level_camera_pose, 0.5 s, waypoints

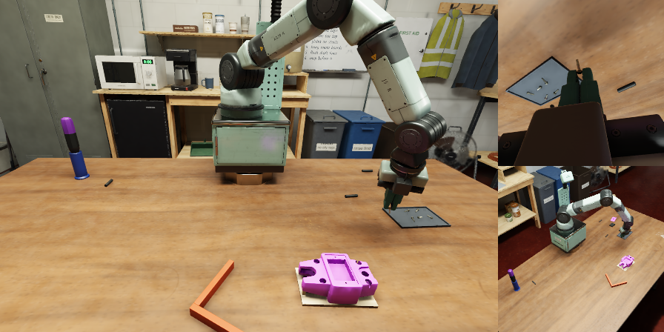R 387 347 559, 12 95 27, -93 1 38, 6. Camera 1187, 1 41 91, 100 -3 0
R597587390512595527407501538006

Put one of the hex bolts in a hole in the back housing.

R571581372551569552429500570000
